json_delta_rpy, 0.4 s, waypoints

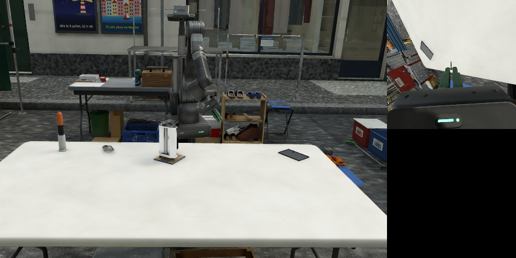R 458 77 968, 11 60 -79, -35 -72 -60, 6. Base. Camera 2240 -551 1518, -92 25 -31, 25 97 2

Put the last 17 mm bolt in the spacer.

{"arm": {"position": {"x": -24.7, "y": -75.7, "z": 18.8}, "rotation": {"roll": 6.5, "pitch": 8.5, "yaw": -22.1}, "grip": 0.00}, "base": {"forward": 0.0, "left": 0.1, "turn_left": 0.0}}
